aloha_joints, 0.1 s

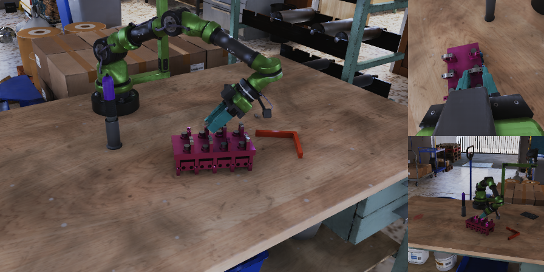R joints -24 59 2 52 -77 132 94, 462 106 110, -30 -63 -72, -90 43 0, 30. Camera 1270 -463 631, -72 49 -49, 55 84 2
[-0.418, 1.036, 0.036, 0.899, -1.351, 2.305, 1.642, 0.32]

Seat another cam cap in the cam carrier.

[-0.416, 1.040, 0.041, 0.905, -1.344, 2.290, 1.657, 0.28]
